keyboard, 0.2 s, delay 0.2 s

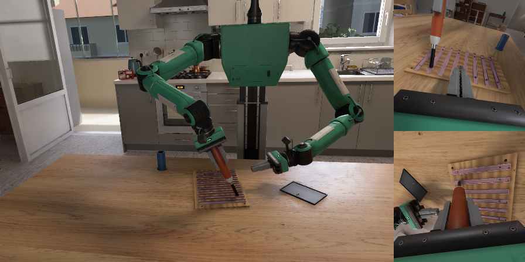R 70 448 970, 39 92 2, -92 39 -4, 29. L 212 526 1061, -97 21 -12, -13 0 99, 2. Base. Camera 606, -1 32 95, 100 4 0

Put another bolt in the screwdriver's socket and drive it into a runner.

R> d1 r15 j2 x29 L> x2
